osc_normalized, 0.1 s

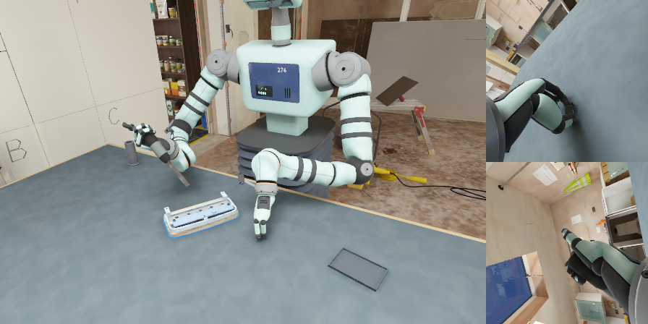R 543 -161 315, 21 32 92, 92 -38 -8, 0, tips 61 77 66, 18 31 72, 4 22 60. L 466 139 0, 2 0 -100, -91 -41 -2, 0, tips 16 -34 90, 17 -45 91, 5 -37 53. Base. Camera 1032 457 549, -75 -49 -44, -52 85 -4

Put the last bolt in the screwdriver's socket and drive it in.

[0.000, 0.000, 0.000, 0.000, 0.000, 0.000, 1.00, 0.000, 0.000, 0.000, 0.000, 0.000, 0.000, 0.000, 0.000, 0.000, 0.032, 0.009, 0.023, -0.030, -0.013, -0.012, 1.00, 0.000, 0.000, 0.000, 0.000, 0.000, 0.000, 0.000, 0.000, 0.000, 0.000, 0.000, 0.000]
